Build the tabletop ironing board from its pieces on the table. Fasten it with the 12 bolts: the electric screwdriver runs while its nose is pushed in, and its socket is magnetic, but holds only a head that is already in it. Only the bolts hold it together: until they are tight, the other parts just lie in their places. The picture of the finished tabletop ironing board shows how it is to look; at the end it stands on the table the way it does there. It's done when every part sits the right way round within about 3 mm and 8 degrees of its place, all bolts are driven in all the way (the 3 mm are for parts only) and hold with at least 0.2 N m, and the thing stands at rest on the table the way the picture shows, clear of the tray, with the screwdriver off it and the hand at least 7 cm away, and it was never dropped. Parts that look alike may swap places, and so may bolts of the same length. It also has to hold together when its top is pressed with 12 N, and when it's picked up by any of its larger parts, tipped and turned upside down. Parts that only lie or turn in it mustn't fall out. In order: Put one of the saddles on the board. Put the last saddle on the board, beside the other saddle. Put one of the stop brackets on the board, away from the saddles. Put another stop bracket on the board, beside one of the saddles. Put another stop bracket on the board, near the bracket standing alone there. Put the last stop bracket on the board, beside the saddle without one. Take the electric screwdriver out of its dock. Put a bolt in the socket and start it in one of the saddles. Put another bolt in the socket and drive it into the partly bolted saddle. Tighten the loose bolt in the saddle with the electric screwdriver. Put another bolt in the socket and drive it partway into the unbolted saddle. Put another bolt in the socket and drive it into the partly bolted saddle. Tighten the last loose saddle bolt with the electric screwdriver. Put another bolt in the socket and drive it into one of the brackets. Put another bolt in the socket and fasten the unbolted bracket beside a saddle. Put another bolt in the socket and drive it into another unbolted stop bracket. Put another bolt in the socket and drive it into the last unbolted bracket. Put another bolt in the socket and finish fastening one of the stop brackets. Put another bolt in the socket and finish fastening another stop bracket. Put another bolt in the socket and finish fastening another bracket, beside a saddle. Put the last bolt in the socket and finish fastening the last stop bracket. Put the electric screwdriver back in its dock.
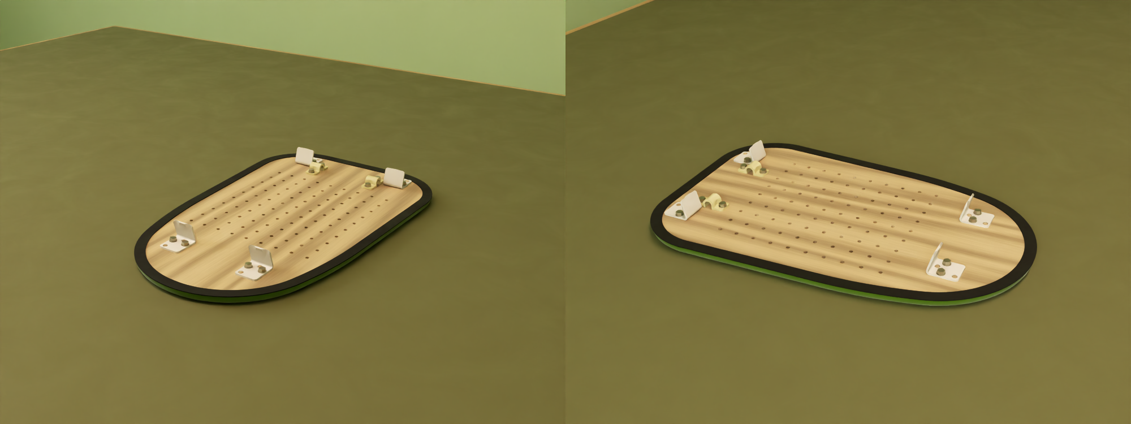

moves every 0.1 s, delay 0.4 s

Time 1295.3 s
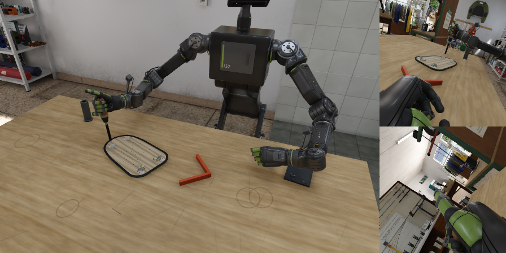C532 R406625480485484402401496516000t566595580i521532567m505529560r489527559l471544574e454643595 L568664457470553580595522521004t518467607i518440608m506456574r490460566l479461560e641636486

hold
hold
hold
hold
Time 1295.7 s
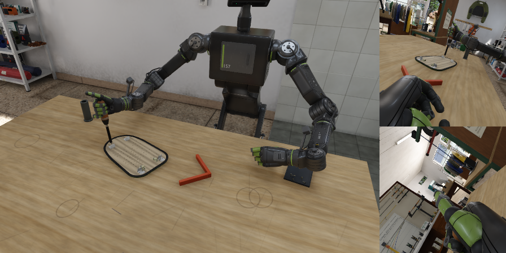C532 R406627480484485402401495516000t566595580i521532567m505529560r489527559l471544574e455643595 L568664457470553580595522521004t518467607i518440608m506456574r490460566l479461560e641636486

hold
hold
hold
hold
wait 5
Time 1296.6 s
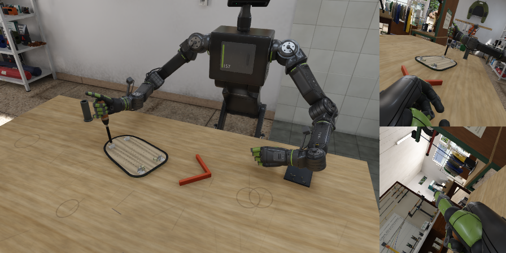C532 R406627480484485402401495516000t566595580i521532567m505529560r489527559l471544574e455643595 L568664457470553580595522521004t518467607i518440608m506456574r490460566l479461560e641636486

hold
hold
hold
hold
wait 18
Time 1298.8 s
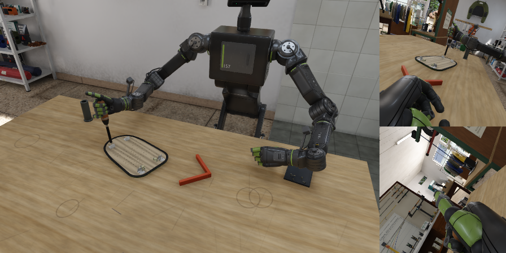C532 R406627480484485402401495516000t566595580i521532567m505529560r489527559l471544574e455643595 L568664457470553580595522521004t518467607i518440608m506456574r490460566l479461560e641636486

hold
hold
hold
hold
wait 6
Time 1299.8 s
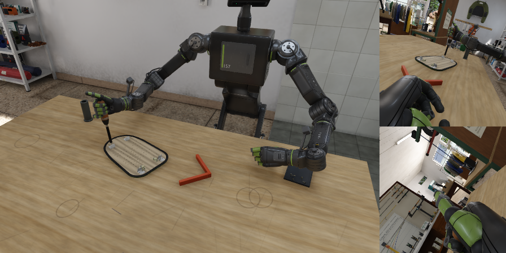C532 R406627480484485402401495516000t566595580i521532567m505529560r489527559l471544574e455643595 L568664457470553580595522521004t518467607i518440608m506456574r490460566l479461560e641636486

R503499501
R505499501
R506501501
R505503500
R503504500
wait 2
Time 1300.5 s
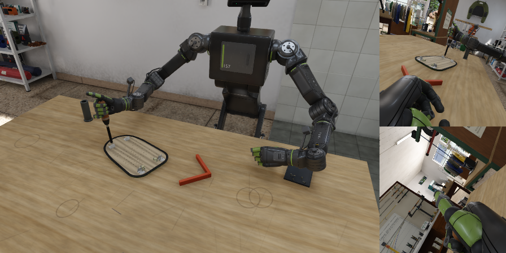C532 R407627480484485402401495517000t566595580i521532567m505529560r489527559l471544574e455644595 L568664457470553580595522521004t518467607i518440608m506456574r490460566l479461560e641636486

hold
hold
hold
hold
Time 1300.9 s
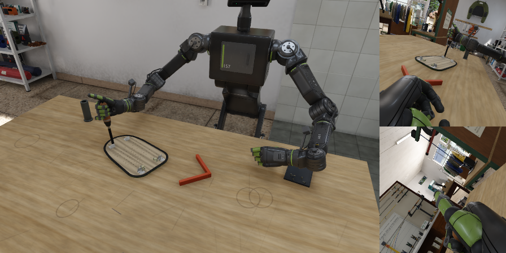C532 R408629480484485402401495516000t566595580i521532567m505529560r489527559l471544574e456645595 L568664457470553580595522521004t518467607i518440608m506456574r490460566l479461560e641636486

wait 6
R500498500
R500498499
hold
R501499500500500500500
hold
hold
hold
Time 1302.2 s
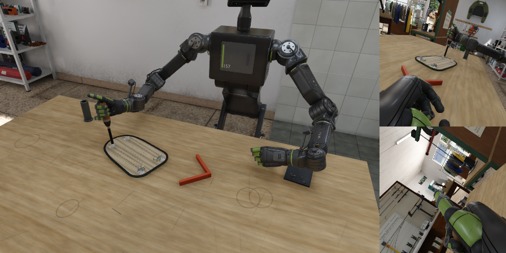C532 R408629480484485402401495516000t566595580i521532567m505529560r489527559l471544574e456645594 L568664457470553580595522521004t518467607i518440608m506456574r490460566l479461560e641636486

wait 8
R501498502
hold
R500497502
hold
R501498501
hold
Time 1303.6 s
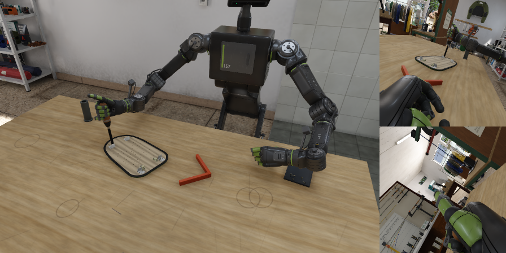C532 R408629480484484402401495516000t566595580i521532567m505529560r489527559l471544574e456645595 L568664457470553580595522521004t518467607i518440608m506456574r490460566l479461560e641636486

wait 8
R501500500
R501503500
hold
hold
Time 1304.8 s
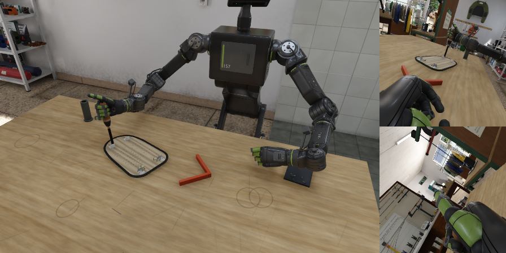C532 R408629480484484402401495516000t566595580i521532567m505529560r489527559l471544574e456645595 L568664457470553580595522521004t518467607i518440608m506456574r490460566l479461560e641636486

hold
hold
R501499500
hold
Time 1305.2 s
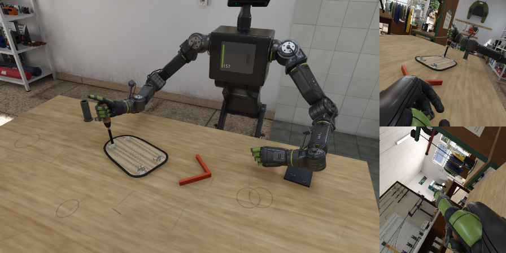C532 R408630480484484402401495516000t566595580i521532567m505529560r489527559l471544574e456646594 L568664457470553580595522521004t518467607i518440608m506456574r490460566l479461560e641636486

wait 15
L502499500499500500500
R501500502 L509499496495502498500
R501502502499500501500 L517500492490504497500
R501504502 L528502486483506495500
R501507501499500500500 L538505481477508494500
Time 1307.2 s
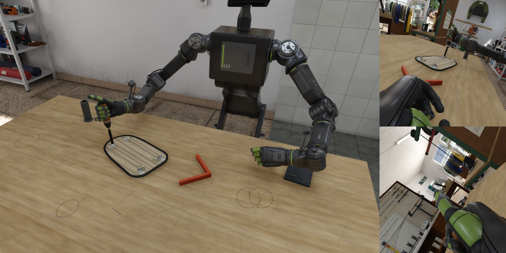C532 R408630480484484402401495516000t566595580i521532567m505529560r489527559l471544574e456646594 L568664457470553580595522521004t518467607i518440608m506456574r490460566l479461560e641636486

R501508501 L543505479475509493500
R501508501498500500500 L544505479474509492500
R501508501 L544504479473509492500
R501509501498500499500 L543504479474509493500
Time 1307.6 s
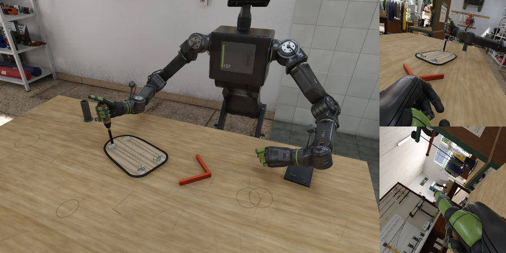C532 R408631480484483403402495517000t566595580i521532567m506529560r489527559l471544573e458647594 L577665452478569569597520510003t518467607i518440608m506456574r490460566l479461560e644630484

R501510501 L538509481476509493500
L532515484478508493500
L519519489486505495500
L505519494
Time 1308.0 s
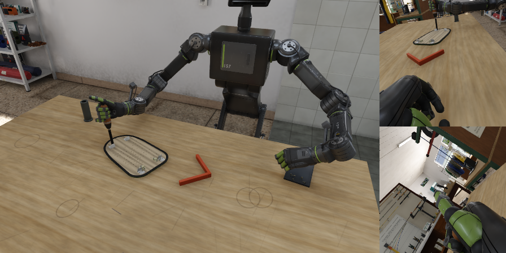C532 R408632480484482403402494517000t566595580i521532567m506529560r489527559l471544573e458647594 L597669441494592539599511490003t518467607i518440608m506456574r490460566l479461560e652623484

L498513498
hold
R501509501
hold
